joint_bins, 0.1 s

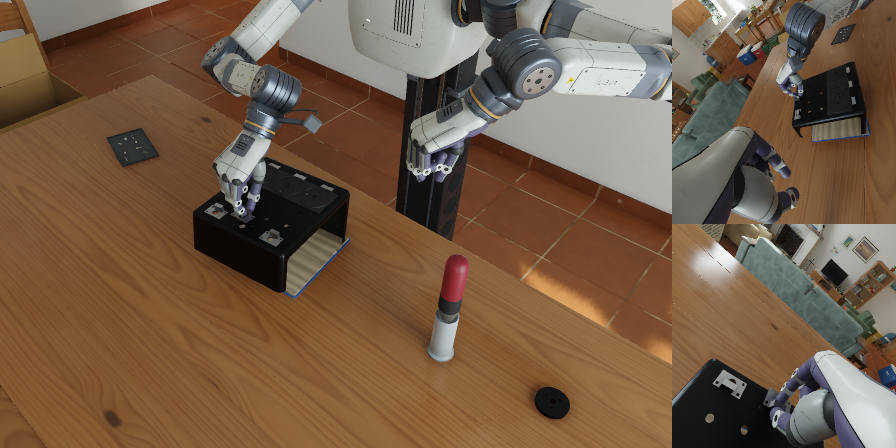R joints 55 12 -64 97 18 -87 60, 586 35 927, 10 2 -99, 99 10 10, 0, tips 16 37 123, 17 56 124, 6 45 63, -10 43 56, -22 42 51. L joints 59 87 -47 118 106 -66 -20, 440 329 1072, 0 0 -100, -64 77 0, 4, tips 16 -33 124, 16 -61 125, 6 -43 74, -10 -40 66, -22 -40 59. Torso joints 708. Base. Camera 1076 710 1611, -55 -50 -66, -67 74 0

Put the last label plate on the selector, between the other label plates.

130 128 129 128 130 126 128 0 128 128 128 128 128 128 128 128 128 128 128 128 128 128 128 128 128 128 128 128 128 128 13 128 128 128 128 128 128 128 128 128 128 128 128 128 128 128 128 128 128 128
